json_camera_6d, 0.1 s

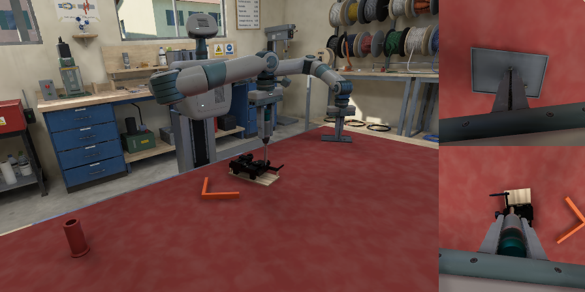R 174 -46 952, 6 93 36, -82 25 -51, 34. L 636 -50 1351, 6 94 35, 99 -2 -13, 3. Base. Camera 481, -7 -94 -35
{"right": {"position": [0.174, -0.046, 0.952], "rotation": [0.566, 0.260, -0.782, -0.822, 0.252, -0.511], "gripper": 0.034}, "left": {"position": [0.636, -0.050, 1.351], "rotation": [0.117, -0.354, 0.928, 0.991, -0.019, -0.133], "gripper": 0.003}, "base": [0.000, 0.000, 0.000]}

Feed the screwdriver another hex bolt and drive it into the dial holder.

{"right": {"position": [0.177, -0.046, 0.952], "rotation": [0.565, 0.260, -0.783, -0.823, 0.247, -0.512], "gripper": 0.000}, "left": {"position": [0.637, -0.049, 1.352], "rotation": [0.117, -0.355, 0.927, 0.991, -0.019, -0.132], "gripper": 0.000}, "base": [0.000, 0.000, 0.000]}
